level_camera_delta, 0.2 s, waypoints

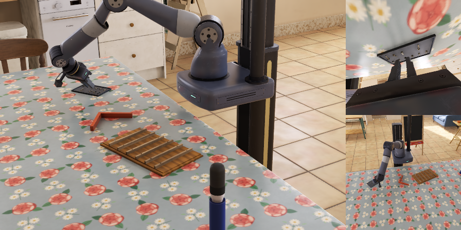R -384 734 2059, 38 74 55, -83 0 56, 17. Base. Camera 773, -1 40 92, 100 3 0

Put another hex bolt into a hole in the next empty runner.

R500503500500500500500
